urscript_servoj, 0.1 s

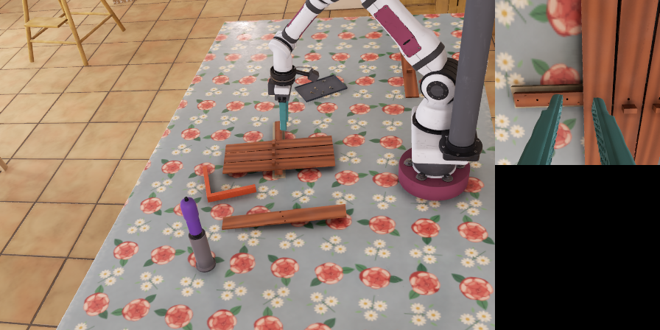R joints 19 36 104 -8 41 -35, 402 -129 77, 8 1 -100, -5 100 0, 32. Camera 111 1071 959, 26 -73 -64, -97 -22 -14
servoj([0.3279, 0.6320, 1.8116, -0.1374, 0.7239, -0.6084])
rq_move(154)

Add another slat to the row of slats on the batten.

servoj([0.4490, 0.5888, 1.8964, -0.1433, 0.6843, -0.5319])
